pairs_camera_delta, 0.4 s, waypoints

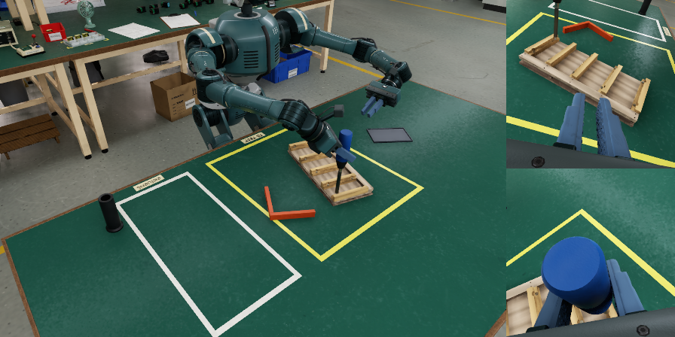R 263 -43 1052, 77 43 47, 15 59 -79, 35. L 392 -194 1300, -65 72 -25, -69 -43 58, 14. Base. Camera 1535, -1 -80 -60

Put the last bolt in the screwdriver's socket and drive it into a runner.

R: position x=+1 y=+1 z=+1 rotation rx=-0.1 ry=+0.0 rz=+0.0 grip=-34 | L: position x=+0 y=+0 z=+0 | base forward=+0 left=+0 turn_left=+0.0
